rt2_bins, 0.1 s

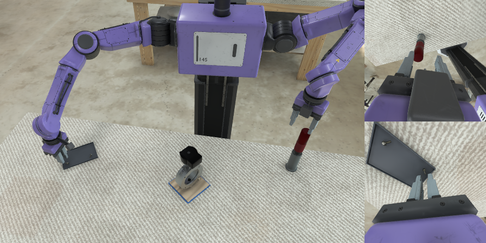R 464 -622 40, -2 -5 -100, 98 -18 -1, 16. L 390 308 259, -1 -2 -100, -53 -85 2, 56. Camera 1136 -5 1008, -69 -10 -72, -12 99 -3

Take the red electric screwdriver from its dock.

0 128 128 128 128 128 128 212 127 133 128 129 128 139 102
